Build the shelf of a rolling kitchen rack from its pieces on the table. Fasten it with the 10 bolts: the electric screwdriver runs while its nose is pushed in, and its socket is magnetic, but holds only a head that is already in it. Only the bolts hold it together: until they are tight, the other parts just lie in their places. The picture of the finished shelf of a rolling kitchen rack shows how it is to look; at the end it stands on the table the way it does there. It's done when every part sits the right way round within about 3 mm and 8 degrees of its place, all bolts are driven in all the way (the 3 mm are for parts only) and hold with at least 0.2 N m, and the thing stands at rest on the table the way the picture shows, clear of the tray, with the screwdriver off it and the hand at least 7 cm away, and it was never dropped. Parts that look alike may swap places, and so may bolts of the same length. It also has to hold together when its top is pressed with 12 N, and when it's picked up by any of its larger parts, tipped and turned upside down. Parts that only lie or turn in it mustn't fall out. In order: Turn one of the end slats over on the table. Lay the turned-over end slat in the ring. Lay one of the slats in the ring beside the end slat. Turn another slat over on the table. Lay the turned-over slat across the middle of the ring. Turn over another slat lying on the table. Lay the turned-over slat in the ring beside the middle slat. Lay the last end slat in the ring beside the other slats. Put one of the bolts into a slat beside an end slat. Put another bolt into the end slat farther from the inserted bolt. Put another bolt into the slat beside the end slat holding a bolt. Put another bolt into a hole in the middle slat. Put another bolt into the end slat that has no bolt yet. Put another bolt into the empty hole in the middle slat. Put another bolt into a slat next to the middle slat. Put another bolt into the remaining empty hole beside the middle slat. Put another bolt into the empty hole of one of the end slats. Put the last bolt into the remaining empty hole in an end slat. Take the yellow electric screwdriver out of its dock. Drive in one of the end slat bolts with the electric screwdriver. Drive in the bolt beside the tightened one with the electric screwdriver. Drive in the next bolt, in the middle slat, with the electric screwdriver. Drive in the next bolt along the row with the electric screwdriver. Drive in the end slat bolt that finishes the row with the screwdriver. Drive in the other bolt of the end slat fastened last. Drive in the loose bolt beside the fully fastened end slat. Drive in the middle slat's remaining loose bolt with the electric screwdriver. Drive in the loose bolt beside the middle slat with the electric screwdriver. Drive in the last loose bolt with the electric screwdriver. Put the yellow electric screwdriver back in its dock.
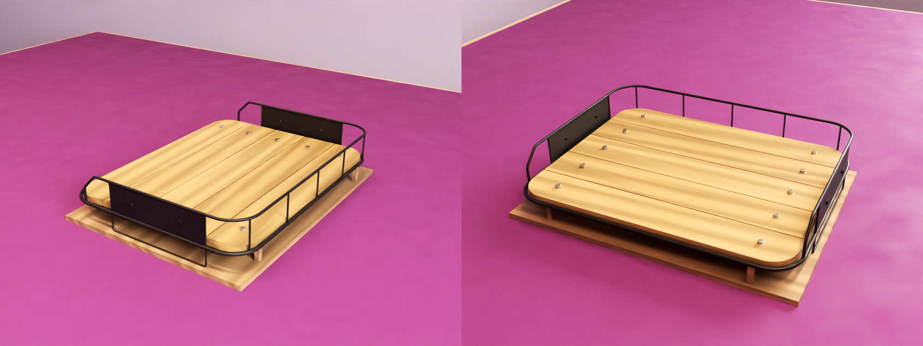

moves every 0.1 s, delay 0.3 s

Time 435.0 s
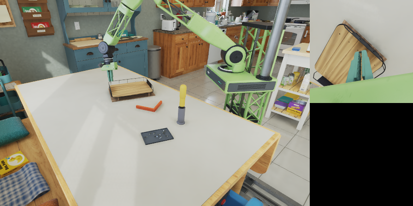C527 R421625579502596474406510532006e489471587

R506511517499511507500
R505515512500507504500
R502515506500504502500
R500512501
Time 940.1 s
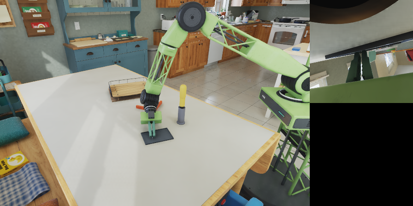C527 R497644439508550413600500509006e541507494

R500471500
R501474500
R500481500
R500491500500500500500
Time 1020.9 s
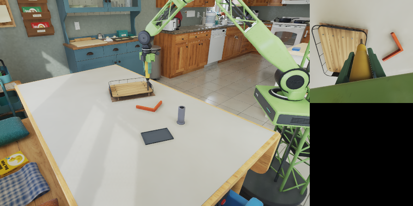C527 R488605573501600500565499424034e571468543

hold
hold
R499507500
hold
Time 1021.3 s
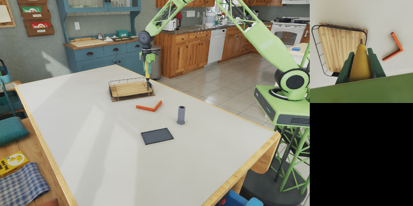C527 R488605573501600500565499424034e571468543

R499506500
hold
hold
hold
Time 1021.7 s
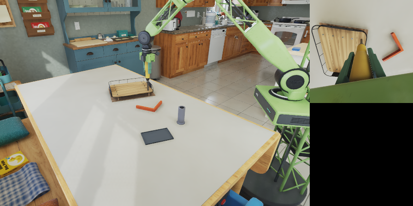C527 R488605573501600500565499424034e571468543

hold
hold
hold
hold
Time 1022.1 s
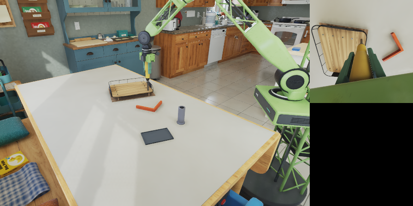C527 R488605573501600500565499424034e571468543

hold
R499506500
hold
hold
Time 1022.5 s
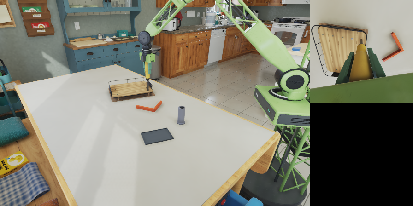C527 R488606573501600500565499424034e571468543

R498506500
hold
R499506500
hold
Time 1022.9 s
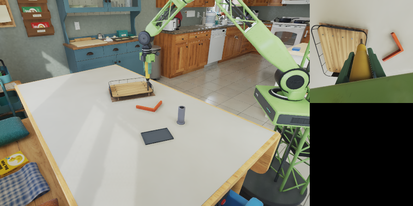C527 R488606573501600500565499424034e571468543

hold
hold
hold
hold
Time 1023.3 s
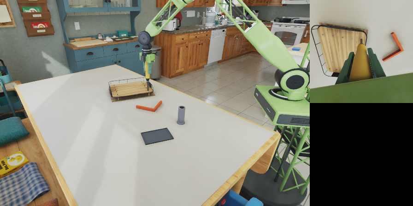C527 R488606573501600500565499424034e571468544

R499506500
hold
hold
hold
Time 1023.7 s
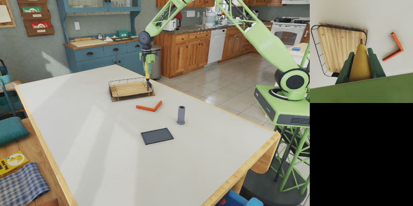C527 R488606573501600500565499424034e570468544

hold
R499506500
hold
hold
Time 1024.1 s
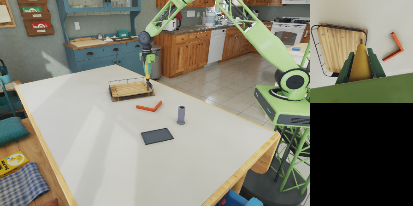C527 R488606573501600500565499424034e570468544

hold
hold
hold
hold
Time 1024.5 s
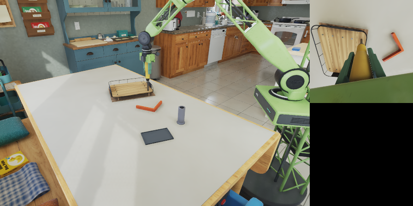C527 R488606573501600500565500424034e570468543

hold
hold
R499507500
hold
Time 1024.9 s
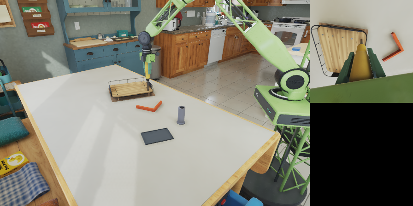C527 R488606573501600500565499424034e570468544

hold
R498506500
hold
hold
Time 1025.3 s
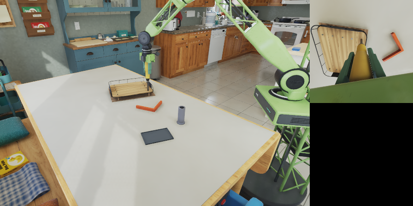C527 R488606573501600500565499424034e570468544

hold
R499506500
hold
hold
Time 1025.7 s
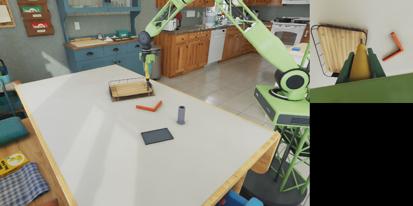C527 R488606573501600500565499424034e570468544

hold
hold
hold
hold
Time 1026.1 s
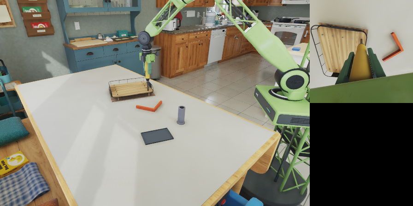C527 R488606573501600500565499424034e570468544

hold
hold
hold
hold
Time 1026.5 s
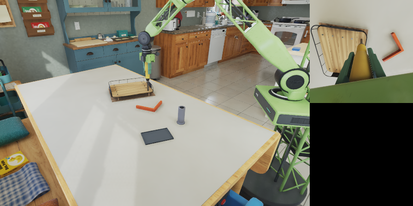C527 R488606573501600500565499424034e570468544

hold
hold
hold
hold
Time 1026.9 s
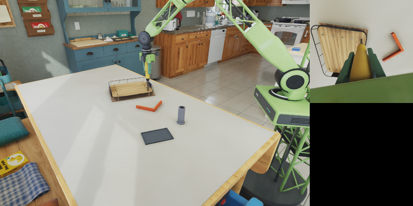C527 R488606573501600500565499424034e570468544

hold
hold
hold
hold
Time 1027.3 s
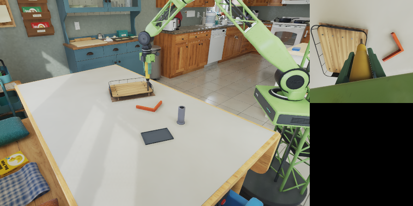C527 R488606573501600500565499424034e570468544

hold
hold
hold
hold
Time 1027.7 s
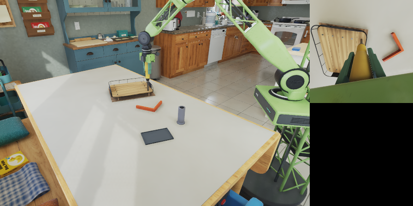C527 R488606573501600500565499424034e570468544

hold
hold
hold
hold
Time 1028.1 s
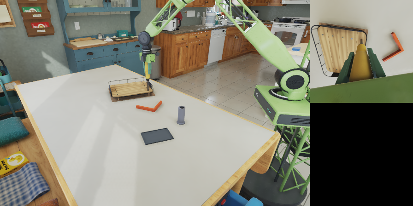C527 R488606573501600500565499424034e570468544

R499504500
R499502500
R499498500
R498494500
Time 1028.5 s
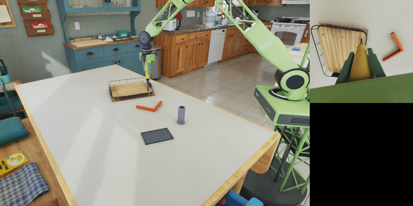C527 R488606573501600500565499424034e570468544

R498491501
R498489503
R497490511
R495495519
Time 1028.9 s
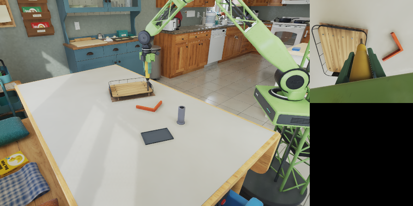C527 R488605573501600500565499424034e571467543

R493499524
R494500523
R496501515
R498501506
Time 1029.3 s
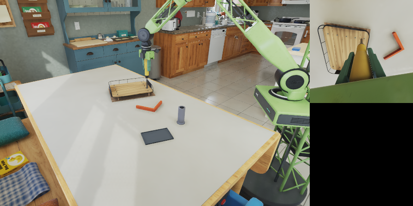C527 R487602577500600500565500424034e572467545

R500500501
R500500500
R500500500
hold
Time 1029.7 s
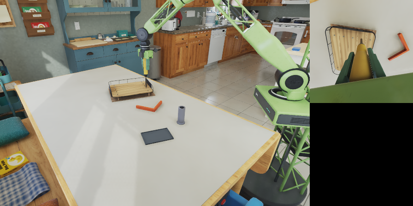C527 R485602584500600500565500424034e571470549

hold
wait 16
R500502500
R500505500
R500506500
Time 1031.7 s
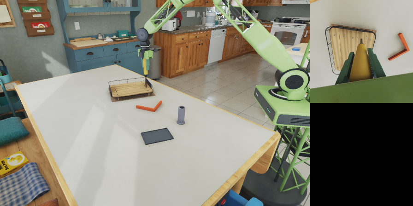C527 R485602584500600500565500424034e571470549

R500506500
hold
R500504500
R500504500
